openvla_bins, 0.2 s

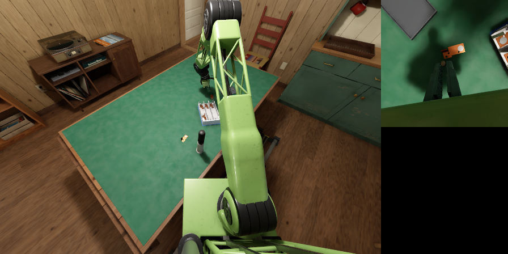R 167 -307 1153, 36 58 73, -15 81 -57, 10. Base. Head 0 54. Camera 790, 0 -59 -81

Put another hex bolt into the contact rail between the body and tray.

129 133 130 132 126 125 0 128 128 128 128 128
